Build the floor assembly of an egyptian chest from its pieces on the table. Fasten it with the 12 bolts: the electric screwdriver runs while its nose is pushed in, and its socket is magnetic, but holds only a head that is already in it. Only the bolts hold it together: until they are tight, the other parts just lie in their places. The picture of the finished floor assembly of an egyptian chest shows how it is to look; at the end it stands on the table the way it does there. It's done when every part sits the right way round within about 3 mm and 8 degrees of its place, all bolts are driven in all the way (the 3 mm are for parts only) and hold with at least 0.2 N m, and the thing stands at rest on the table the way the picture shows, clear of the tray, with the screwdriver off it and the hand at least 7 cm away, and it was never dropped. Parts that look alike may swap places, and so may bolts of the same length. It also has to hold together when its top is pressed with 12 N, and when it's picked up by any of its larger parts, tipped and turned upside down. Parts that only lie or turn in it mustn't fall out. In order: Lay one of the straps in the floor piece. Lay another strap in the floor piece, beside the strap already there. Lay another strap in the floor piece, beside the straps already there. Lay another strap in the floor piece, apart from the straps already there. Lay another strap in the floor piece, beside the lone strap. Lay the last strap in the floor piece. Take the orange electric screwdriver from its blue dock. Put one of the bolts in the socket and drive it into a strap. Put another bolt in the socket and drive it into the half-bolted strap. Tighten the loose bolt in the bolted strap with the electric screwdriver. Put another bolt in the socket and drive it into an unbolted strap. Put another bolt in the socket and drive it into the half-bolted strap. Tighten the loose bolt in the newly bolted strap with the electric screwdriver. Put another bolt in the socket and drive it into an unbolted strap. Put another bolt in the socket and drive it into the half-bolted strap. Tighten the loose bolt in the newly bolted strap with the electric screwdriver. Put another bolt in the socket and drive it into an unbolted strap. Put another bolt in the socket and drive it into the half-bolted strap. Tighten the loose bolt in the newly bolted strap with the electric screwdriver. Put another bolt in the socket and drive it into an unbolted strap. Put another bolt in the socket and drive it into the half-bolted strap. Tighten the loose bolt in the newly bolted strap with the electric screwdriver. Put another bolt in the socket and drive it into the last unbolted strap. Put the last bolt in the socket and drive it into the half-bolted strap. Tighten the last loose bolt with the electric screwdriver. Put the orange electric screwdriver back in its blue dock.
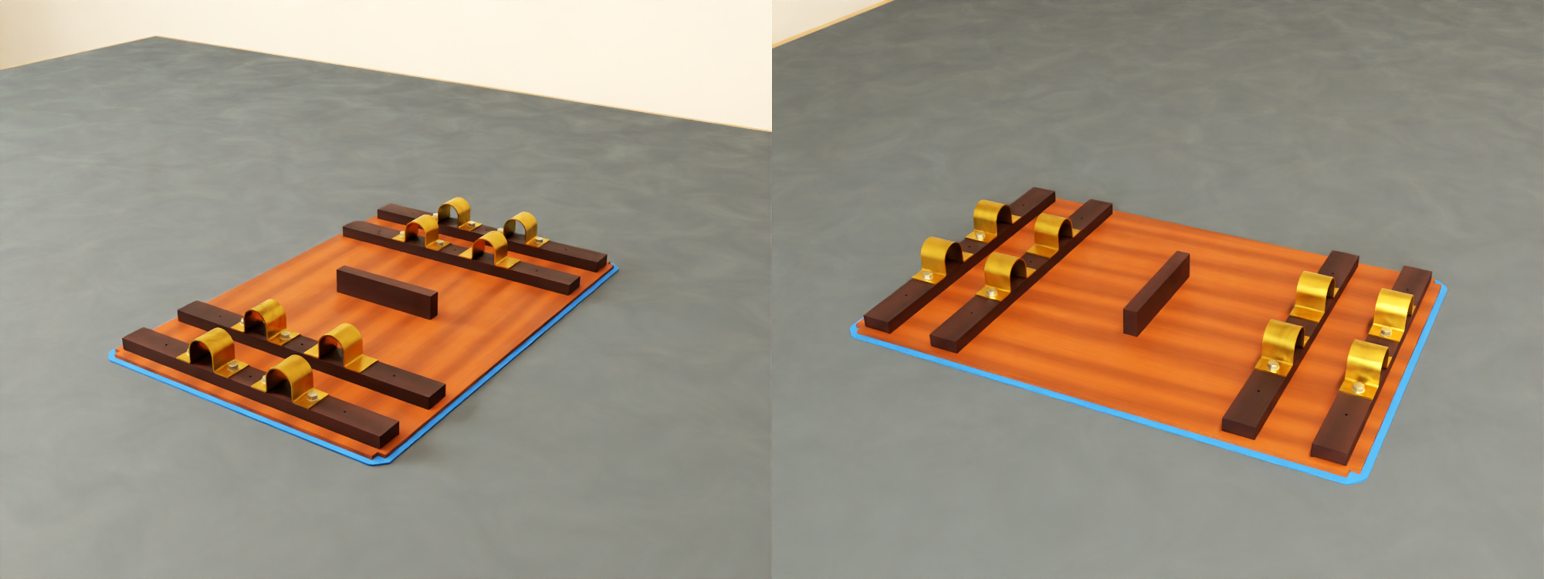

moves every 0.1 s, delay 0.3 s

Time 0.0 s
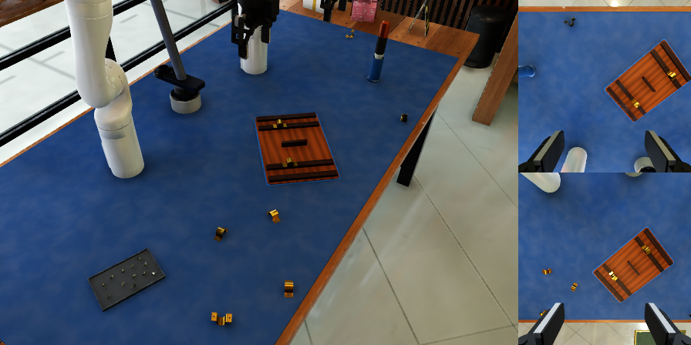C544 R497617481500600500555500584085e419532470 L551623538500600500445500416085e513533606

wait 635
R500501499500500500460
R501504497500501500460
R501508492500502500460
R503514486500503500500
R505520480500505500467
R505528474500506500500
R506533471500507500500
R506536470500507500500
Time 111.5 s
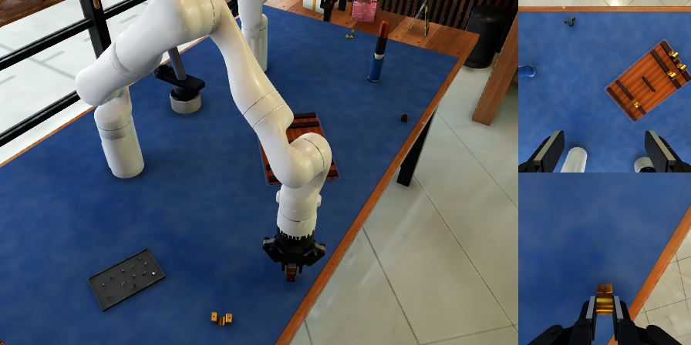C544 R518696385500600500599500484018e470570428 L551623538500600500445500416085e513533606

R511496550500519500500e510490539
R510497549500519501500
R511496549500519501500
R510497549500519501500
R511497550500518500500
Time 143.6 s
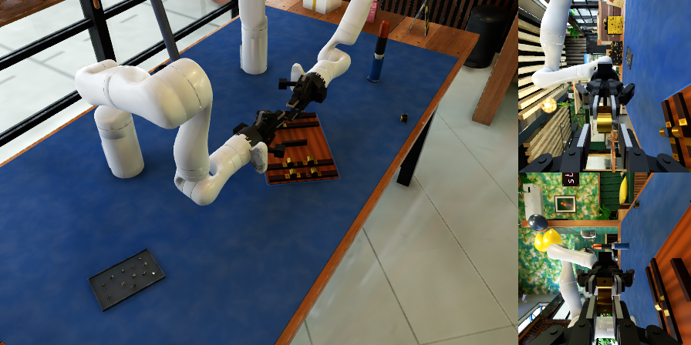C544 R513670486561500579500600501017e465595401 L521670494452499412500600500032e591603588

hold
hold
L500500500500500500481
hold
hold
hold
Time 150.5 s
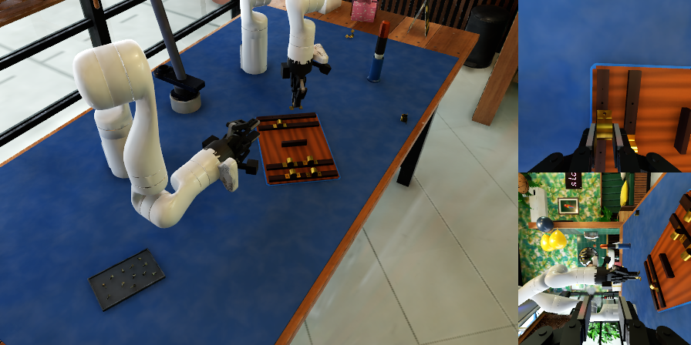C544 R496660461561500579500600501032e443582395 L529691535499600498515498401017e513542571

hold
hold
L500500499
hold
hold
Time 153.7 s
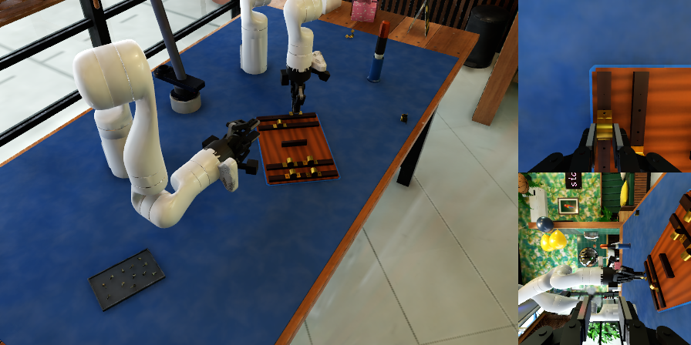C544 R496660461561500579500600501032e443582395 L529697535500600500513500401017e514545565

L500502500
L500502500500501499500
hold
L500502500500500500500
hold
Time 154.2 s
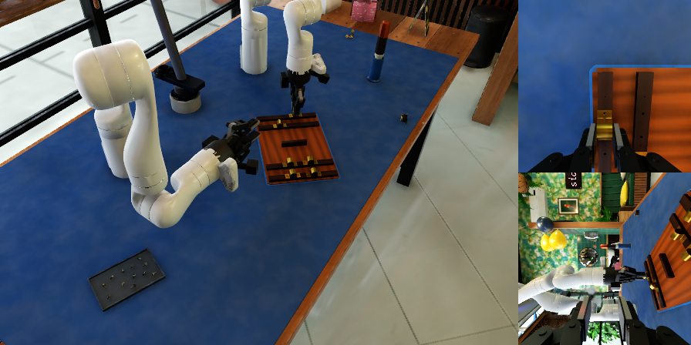C544 R496660461561500579500600501032e443582395 L529699536500600500513500401017e515546563

hold
hold
hold
hold
hold
hold
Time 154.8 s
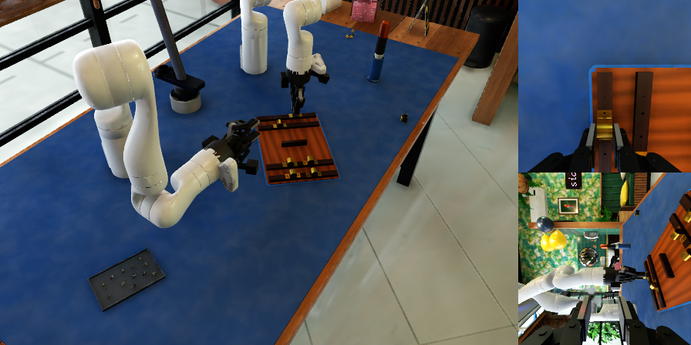C544 R496660461561500579500600501032e443582395 L529699536500600500512500401017e515546563

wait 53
L500502500500500500515
L500502500500500500512
hold
hold
hold
hold
hold
L500499500
L500498499
L501495499
L501490499
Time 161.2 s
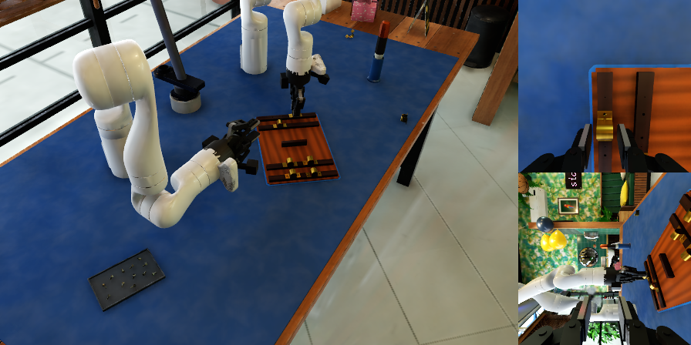C544 R496660461561500579500600501032e443582395 L529700536500600500512500401030e515547563

L505486500e493493510
L510484499500501499527
L518484499500503500500
L527484498500504500500
L537487498500505500500
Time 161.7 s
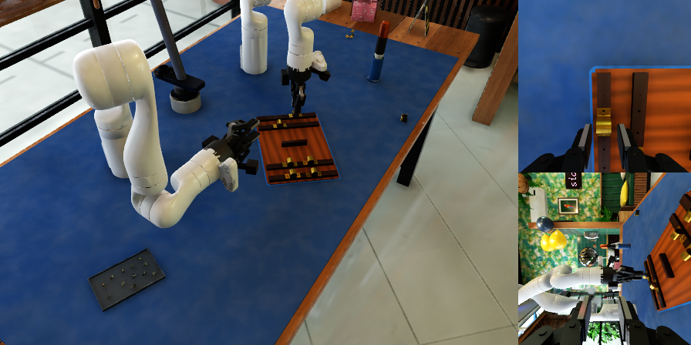C544 R496660461561500579500600501032e443582395 L530696535500600500512500401030e513545566

L543490497501506500500
L548493498501506500500
L548495499500506500500
L548497499500506500500
L549497498500506500500
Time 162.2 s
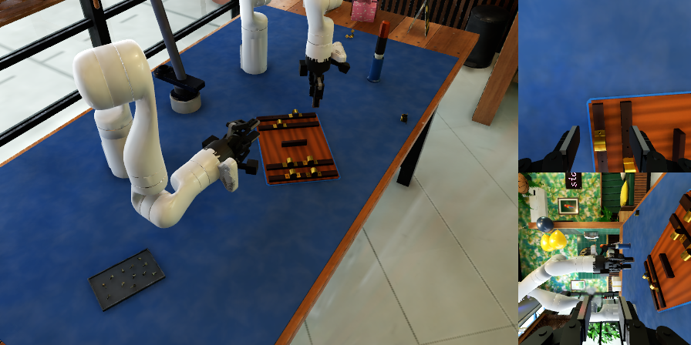C544 R496660461561500579500600501032e443582395 L545688534501600500504500400057e519543572

L549498498500506500500e526512497
L548498498500506500500
L547500498500506500500
L548501498500506500500
L548504497500506500500
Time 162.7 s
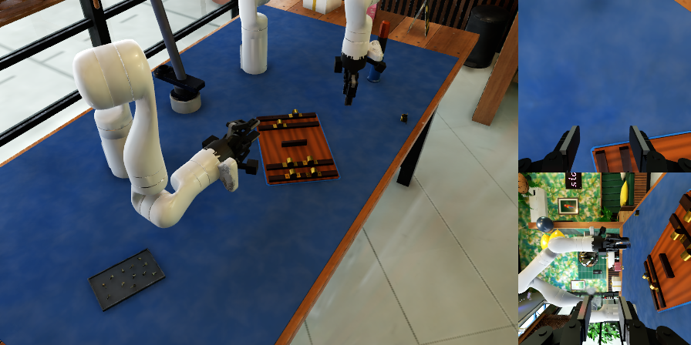C544 R496660461561500579500600500032e443582395 L571686534500600500493500400057e533548572

L550505498500506500500
L550507498500506500500e531524495
L549507498500506500500
L542510498500506500500
L535512499500505499500
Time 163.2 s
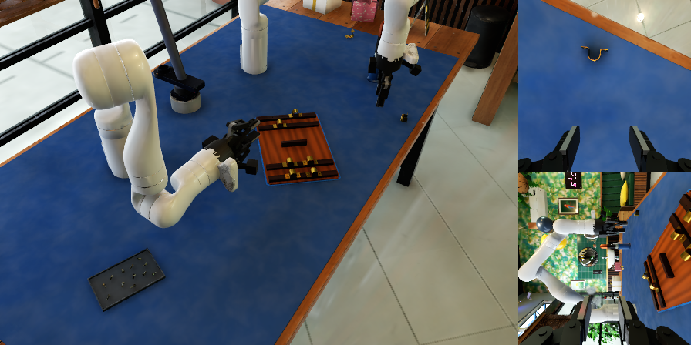C544 R496660461561500579500600500032e443582395 L596687533500600500482500402057e549557572

L524513497
L516512498500502499500
L508510500
L503507500
L501504500
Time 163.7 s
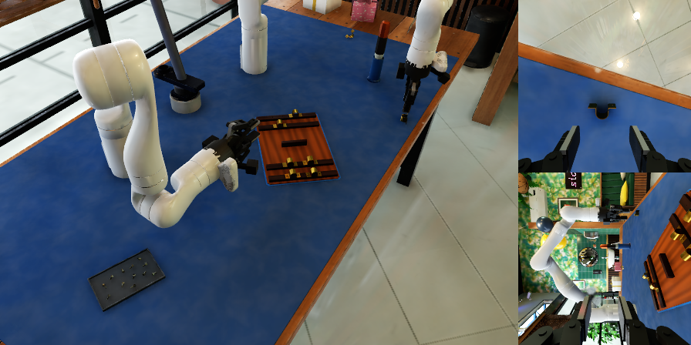C544 R496660461561500579500600500032e443582395 L617692532499600500473500404057e563569570

hold
L500500500
hold
hold
hold
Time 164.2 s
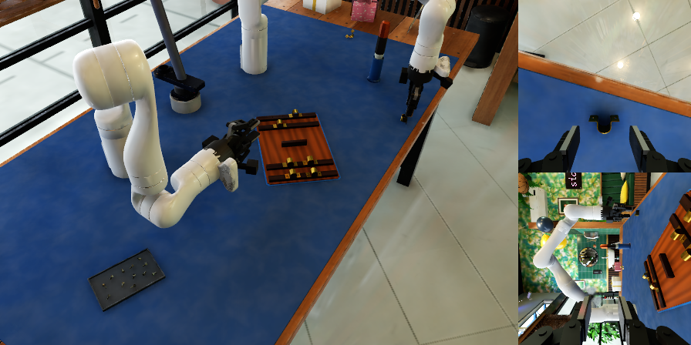C544 R496660461561500579500600501032e443582395 L619696532500600500472500404057e565572569

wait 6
L500501500
L500503500
L500507501
L501512501
L501515500
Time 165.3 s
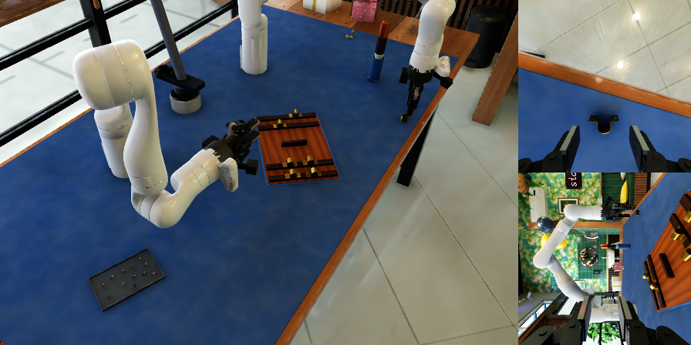C544 R496660461561500579500600501032e443582395 L619696532500600500472500404057e565572569

L500516500
L500513500
L500509500
L500505500
L500503500
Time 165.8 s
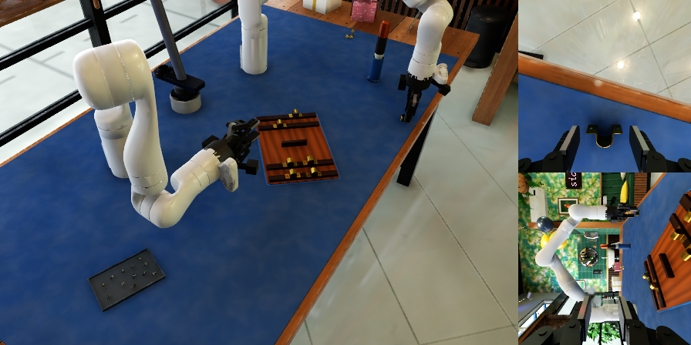C544 R496660461561500579500600501032e443582395 L619702532500600500472500404057e567575568

hold
hold
L500500500500500501480
hold
hold
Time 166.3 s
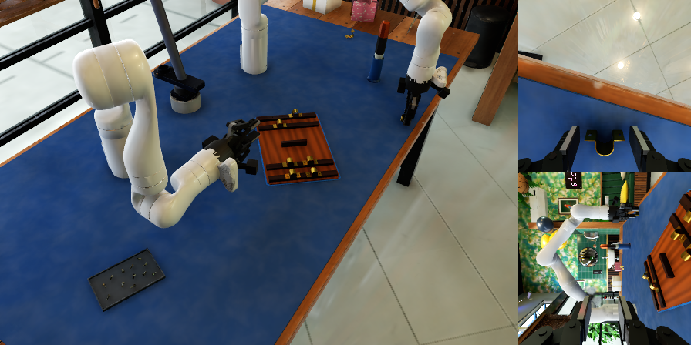C544 R496660461561500579500600501032e443582395 L619704532500600500472500404057e568576568

hold
hold
hold
L500500500500500500494
hold
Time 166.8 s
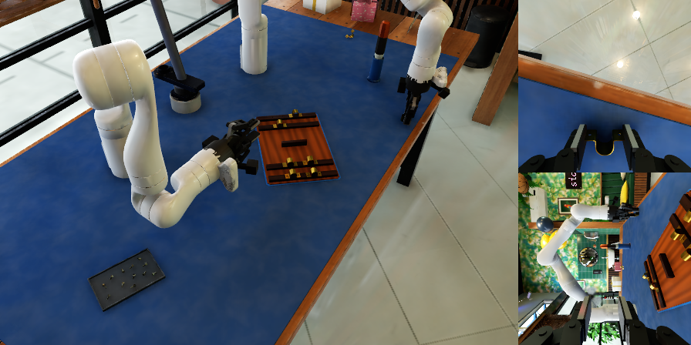C544 R496660461561500579500600501032e443582395 L619704532499600500472500404041e568577568

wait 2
L500499500
L500497500
L500493499
L499489499
L499487499e493492499
L499489500
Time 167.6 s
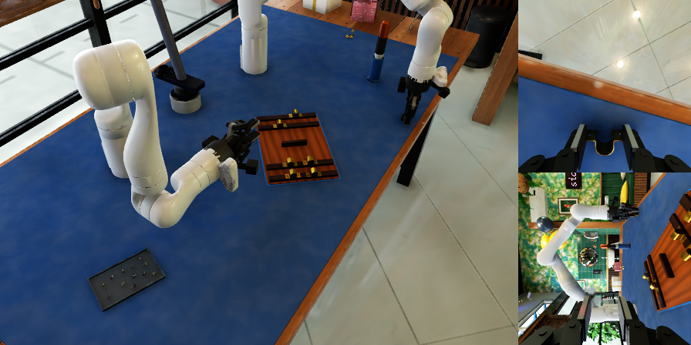C544 R496660461561500579500600501032e443582395 L619704532499600500472500404041e568576568

L500492500
hold
hold
hold
hold
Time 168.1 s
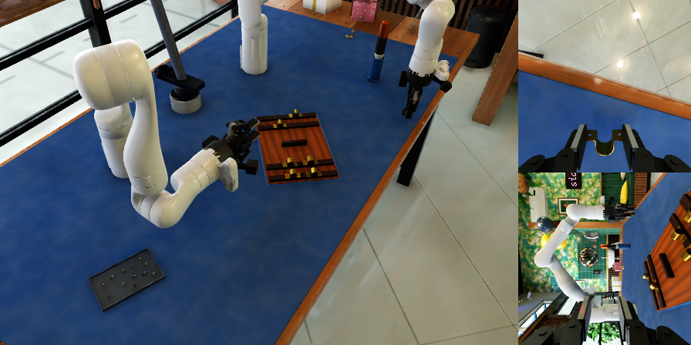C544 R496660461561500579500600501032e443582395 L619698532499600500472500404041e566573568

L500500500
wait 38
R501500500 L499500500
R503500503498500501500 L496498500499498500500
R507500508496500502500 L492496499498496501500
R512500515493499505500 L485492496497493502500
R518501522490498508500 L477490494496490503500
R524501531486498510500e520455553 L468486492495486504500
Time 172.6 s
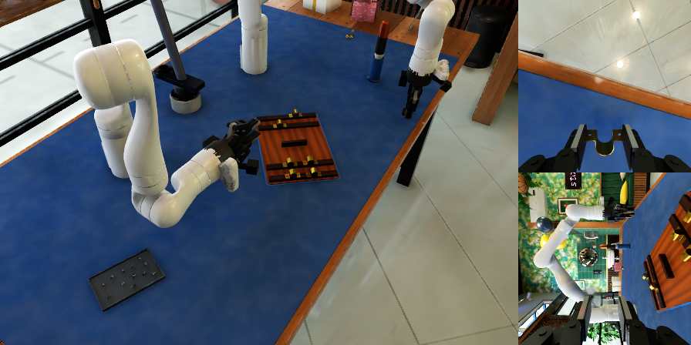C544 R497661461561501579499600500032e444581396 L618698532499600500473499404041e566573569

R528501536484498512500 L461484492494483506500
R528500538483498513500 L457484491494482507500
R528499537483498512500 L455485491494482508500
R526499534484498511500 L453485491494482509500
R524500529486499510500 L453485491494481509500
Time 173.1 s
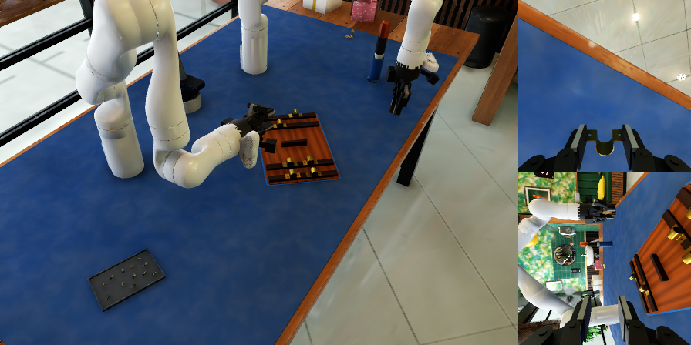C544 R507661475556524579486597480032e452564417 L605692529494599491494491401041e559564573

R521502524489499507500 L453486491495481510500e481482510
R518504521492499505500 L453488490495482511500
R513507516495500503500 L456488490495482511500
R509507513 L457488491496482511500
R506506508 L457488491496482512500
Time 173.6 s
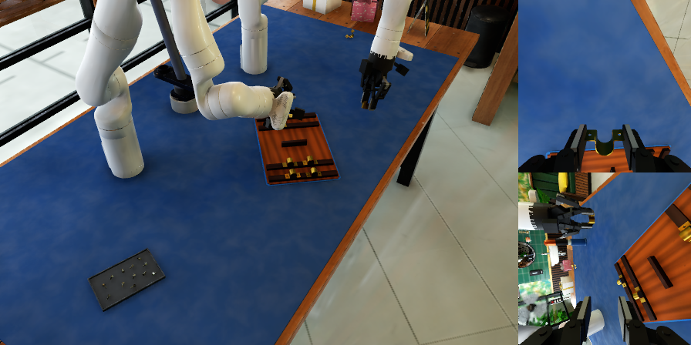C544 R520661492547553571471585456032e452548446 L580685524485596477530483406041e549553579

R504504506 L456490491496483512500
L456492491496483512500
L456492491497484513500e489493507
L459492490498485512500
L463492488498487511500
